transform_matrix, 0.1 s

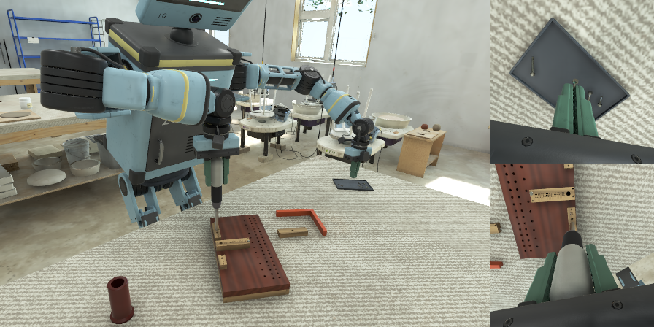R 352 -92 966, 0 0 -100, -41 -91 0, 35. L 431 602 807, 0 -4 -100, 30 95 -4, 2. Base. Camera 907 -564 1303, -64 67 -37, 71 70 4
right matrix: 0.911 -0.412 0.000 0.352 -0.412 -0.911 0.004 -0.092 -0.001 -0.003 -1.000 0.966; gripper: 0.035
left matrix: -0.952 0.305 0.003 0.431 0.304 0.952 -0.044 0.602 -0.016 -0.041 -0.999 0.807; gripper: 0.002
base: 0.000 0.000 0.000

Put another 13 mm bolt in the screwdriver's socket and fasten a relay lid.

right matrix: 0.911 -0.412 0.000 0.352 -0.412 -0.911 0.004 -0.092 -0.002 -0.004 -1.000 0.965; gripper: 0.001
left matrix: -0.857 0.515 0.003 0.429 0.511 0.851 -0.122 0.571 -0.065 -0.103 -0.993 0.828; gripper: 0.000
